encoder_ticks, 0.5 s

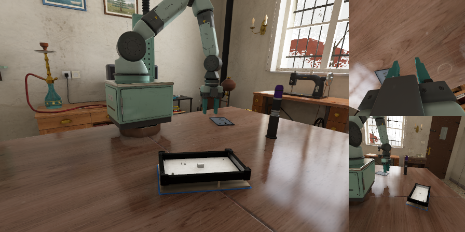R joints -77 42 -15 128 35 14 57, 167 295 98, 3 -2 -100, -43 -90 0, 44. Camera 793 -322 307, -81 53 -27, 54 84 2
1176,2526,1880,3505,2449,2204,2694,44

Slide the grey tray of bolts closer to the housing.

1023,2632,1859,3336,2477,2286,2832,44
